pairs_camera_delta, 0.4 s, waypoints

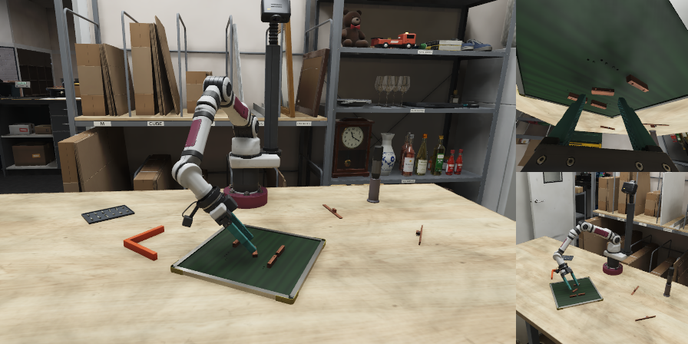R -22 183 911, 62 74 27, -11 -25 96, 61. Camera 1212, 2 -97 -25

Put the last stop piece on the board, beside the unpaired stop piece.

position x=+2 y=+16 z=+5 rotation rx=+0.3 ry=+0.2 rz=-0.6
